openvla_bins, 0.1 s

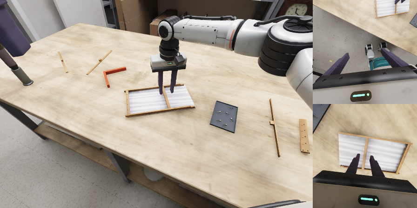R 45 -62 624, 0 67 74, -98 13 -12, 40. L -224 -60 145, 0 67 74, 99 -12 12, 128. Base. Camera 483, 0 -67 -74

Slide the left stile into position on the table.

128 130 131 128 128 128 73 128 128 128 128 128 128 255 128 128 128
